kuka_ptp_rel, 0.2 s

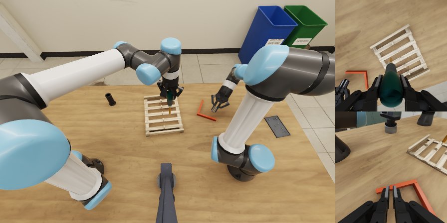R joints -19 16 116 85 74 13, 409 -326 78, -60 49 -64, 63 78 1, 7. L joints 40 8 95 103 90 16, 386 -32 257, -1 0 -100, 41 91 0, 37. Camera -91 -2 850, 53 -2 -85, -3 -100 0

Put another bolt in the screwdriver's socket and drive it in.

R: PTP_REL {A1 -4.33, A2 -4.17, A3 3.14, A4 4.53, A5 5.77, A6 -3.39}
R: GRIP(8.7)
L: PTP_REL {A1 -3.38, A2 -5.31, A3 6.16, A4 0.91, A5 0.00, A6 -7.97}
L: GRIP(27.3)
